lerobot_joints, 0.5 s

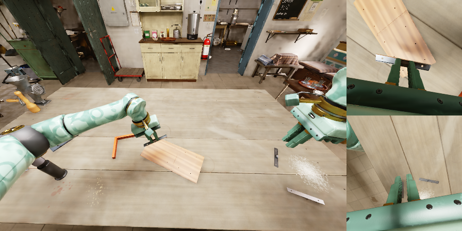R joints 95 80 -73 121 -122 121 -82, 388 -363 1026, 0 8 -100, 99 -13 -1, 12. L joints 76 35 -77 99 -131 96 52, 492 102 877, 0 -25 -97, -33 91 -24, 17. Torso joints 295. Base. Camera 166 2 1336, 73 2 -68, 3 -100 0
{"right_j1.pos": 94.6, "right_j2.pos": 80.1, "right_j3.pos": -73.3, "right_j4.pos": 121.2, "right_j5.pos": -122.3, "right_j6.pos": 121.3, "right_j7.pos": -81.9, "right_grip.pos": 11, "left_j1.pos": 76.2, "left_j2.pos": 34.6, "left_j3.pos": -76.9, "left_j4.pos": 99.1, "left_j5.pos": -130.6, "left_j6.pos": 95.5, "left_j7.pos": 51.7, "left_grip.pos": 15, "t1.pos": 295.3, "forward.pos": 0.0, "left.pos": 0.0, "turn_left.pos": 0.0}

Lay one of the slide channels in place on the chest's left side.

{"right_j1.pos": 97.1, "right_j2.pos": 82.1, "right_j3.pos": -75.1, "right_j4.pos": 119.3, "right_j5.pos": -128.4, "right_j6.pos": 126.7, "right_j7.pos": -97.3, "right_grip.pos": 11, "left_j1.pos": 75.0, "left_j2.pos": 28.9, "left_j3.pos": -79.5, "left_j4.pos": 89.6, "left_j5.pos": -143.2, "left_j6.pos": 104.8, "left_j7.pos": 85.9, "left_grip.pos": 0, "t1.pos": 295.3, "forward.pos": 0.2, "left.pos": -0.1, "turn_left.pos": 0.0}
